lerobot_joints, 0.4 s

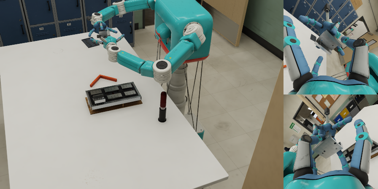R joints 62 43 -53 88 -25 39 -79, 510 -5 359, 1 100 0, 0 0 -100, 46, tips 0 -30 122, 75 0 122, 0 30 123, -84 0 118. L joints 62 51 -56 95 -18 38 -83, 489 37 360, 0 -100 -1, 0 -1 100, 71, tips 0 42 123, 96 0 108, 0 -42 123, -96 0 108. Torso joints 452. Base. Camera 759 1718 1233, -22 -76 -61, -96 27 1
{"right_j1.pos": 62.2, "right_j2.pos": 43.2, "right_j3.pos": -52.9, "right_j4.pos": 88.1, "right_j5.pos": -25.5, "right_j6.pos": 38.7, "right_j7.pos": -79.0, "right_grip.pos": 37, "right_thumb_x.pos": 0.0, "right_thumb_y.pos": -29.7, "right_thumb_z.pos": 122.5, "right_index_x.pos": 75.3, "right_index_y.pos": 0.0, "right_index_z.pos": 121.6, "right_middle_x.pos": 0.0, "right_middle_y.pos": 30.0, "right_middle_z.pos": 122.6, "right_ring_x.pos": -84.2, "right_ring_y.pos": 0.0, "right_ring_z.pos": 118.1, "left_j1.pos": 61.8, "left_j2.pos": 51.0, "left_j3.pos": -55.9, "left_j4.pos": 94.6, "left_j5.pos": -18.2, "left_j6.pos": 38.4, "left_j7.pos": -83.4, "left_grip.pos": 56, "left_thumb_x.pos": 0.0, "left_thumb_y.pos": 42.0, "left_thumb_z.pos": 123.2, "left_index_x.pos": 96.1, "left_index_y.pos": 0.0, "left_index_z.pos": 108.3, "left_middle_x.pos": 0.0, "left_middle_y.pos": -41.9, "left_middle_z.pos": 123.1, "left_ring_x.pos": -96.1, "left_ring_y.pos": 0.0, "left_ring_z.pos": 108.5, "t1.pos": 451.9, "forward.pos": 0.0, "left.pos": 0.0, "turn_left.pos": 0.0}

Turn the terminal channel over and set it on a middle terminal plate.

{"right_j1.pos": 62.2, "right_j2.pos": 43.2, "right_j3.pos": -52.8, "right_j4.pos": 88.1, "right_j5.pos": -25.5, "right_j6.pos": 38.7, "right_j7.pos": -79.0, "right_grip.pos": 25, "right_thumb_x.pos": 0.0, "right_thumb_y.pos": -10.0, "right_thumb_z.pos": 114.7, "right_index_x.pos": 75.4, "right_index_y.pos": 0.0, "right_index_z.pos": 121.5, "right_middle_x.pos": 0.0, "right_middle_y.pos": 2.8, "right_middle_z.pos": 110.7, "right_ring_x.pos": -84.4, "right_ring_y.pos": 0.0, "right_ring_z.pos": 118.2, "left_j1.pos": 62.4, "left_j2.pos": 49.9, "left_j3.pos": -56.1, "left_j4.pos": 93.0, "left_j5.pos": -18.2, "left_j6.pos": 39.7, "left_j7.pos": -83.4, "left_grip.pos": 46, "left_thumb_x.pos": 0.0, "left_thumb_y.pos": 34.5, "left_thumb_z.pos": 122.2, "left_index_x.pos": 94.1, "left_index_y.pos": 0.0, "left_index_z.pos": 110.3, "left_middle_x.pos": 0.0, "left_middle_y.pos": -31.6, "left_middle_z.pos": 122.2, "left_ring_x.pos": -94.1, "left_ring_y.pos": 0.0, "left_ring_z.pos": 110.5, "t1.pos": 451.9, "forward.pos": -0.1, "left.pos": 0.0, "turn_left.pos": 0.0}
